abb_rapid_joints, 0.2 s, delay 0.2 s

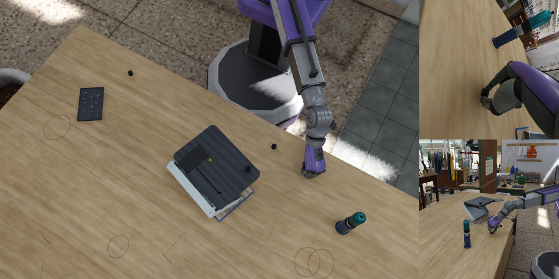R joints -42 84 134 -13 -44 -9, 615 462 21, 24 -20 -95, 64 77 0, 0, tips 15 35 122, 16 64 122, 7 33 79, -9 30 71, -18 31 63. Torso joints 545. Base. Camera 1144 405 1300, -33 -22 -92, -52 85 -2
MoveAbsJ [-41.7,83.6,134.1,-13.1,-44.2,-8.6], vmax, fine, tool0;
g_MoveTo 0.0;
Set_thumb [15.0,34.7,121.8];
Set_index [15.9,64.3,122.3];
Set_middle [6.6,33.4,78.7];
Set_ring [-8.7,29.6,70.6];
Set_little [-17.5,31.3,63.3];
Set_torso [545.0];
Set_base [0.0,0.0,0.0];

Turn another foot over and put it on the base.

MoveAbsJ [-35.9,84.5,148.1,10.4,-49.2,-18.3], vmax, fine, tool0;
Set_thumb [15.4,39.2,120.5];
Set_index [16.4,60.4,121.5];
Set_middle [6.5,33.2,78.4];
Set_ring [-8.7,29.6,69.9];
Set_little [-17.1,31.4,63.6];
Set_base [-0.1,-0.1,0.0];
